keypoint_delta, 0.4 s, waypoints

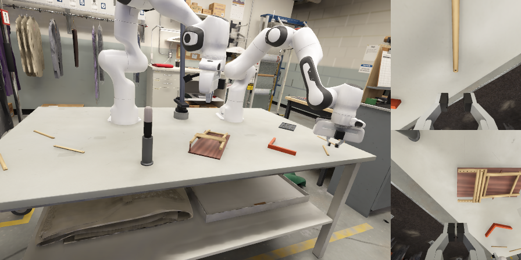R 68 155 810, 0 100 0, 28 -1 96, 3. L 701 340 936, 0 100 1, 93 1 -37, 22. Camera 406, 3 33 94, 100 -10 0

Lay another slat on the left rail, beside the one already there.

R352498426498500495501500504 L499503499500501500500501500
